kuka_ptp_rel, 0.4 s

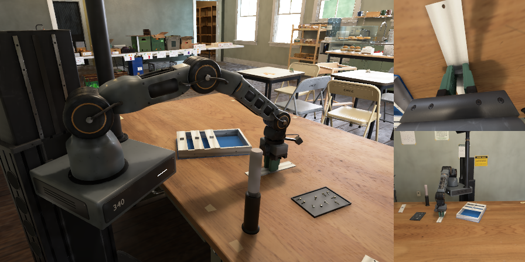R joints -54 71 57 1 53 -1, 410 480 18, -1 0 -100, 82 -58 -1, 17. Torso joints 510. Base. Camera 621 -388 514, -49 79 -38, 85 52 -2

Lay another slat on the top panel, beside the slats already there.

PTP_REL {A1 -0.19, A2 -2.90, A3 2.33, A4 -0.03, A5 0.58, A6 -1.28}
GRIP(0.0)
